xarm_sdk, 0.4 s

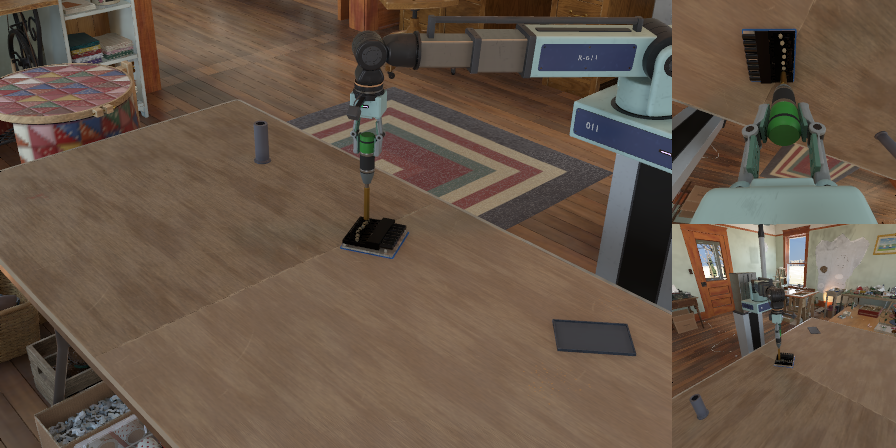R 592 -362 222, 0 -1 -100, 50 -87 1, 35. Base. Camera 1782 924 1040, -56 -66 -50, -76 65 -1
arm.set_servo_cartesian([591.9, -362.0, 222.2, 179.6, 0.0, 29.8])
arm.set_gripper_position(309)
base.move(0.0, 0.0, 0.0)

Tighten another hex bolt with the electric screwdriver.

arm.set_servo_cartesian([598.7, -358.9, 224.3, 179.7, 0.0, 29.8])
arm.set_gripper_position(181)
